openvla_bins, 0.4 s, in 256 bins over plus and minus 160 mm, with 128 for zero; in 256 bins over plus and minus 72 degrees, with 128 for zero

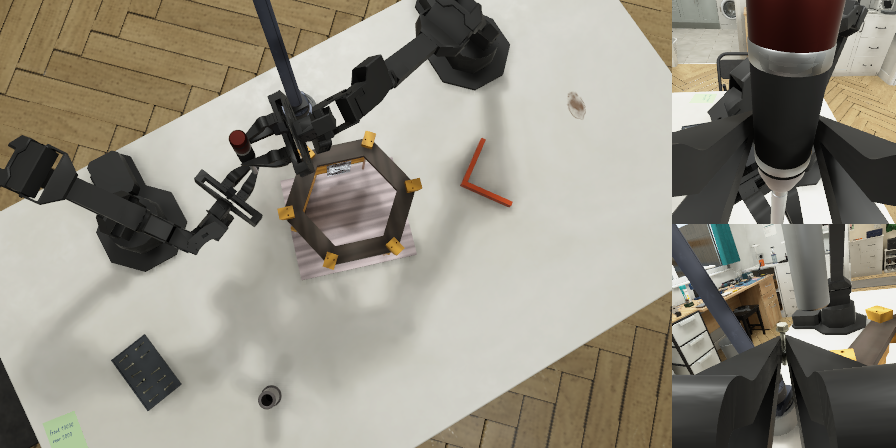R -160 -121 1180, 58 -78 22, 79 61 4, 2. L -159 -123 1033, -90 38 20, -35 -92 17, 30. Camera 1414, 0 -19 -98

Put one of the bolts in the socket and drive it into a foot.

128 136 136 113 133 104 0 131 126 140 128 128 129 98
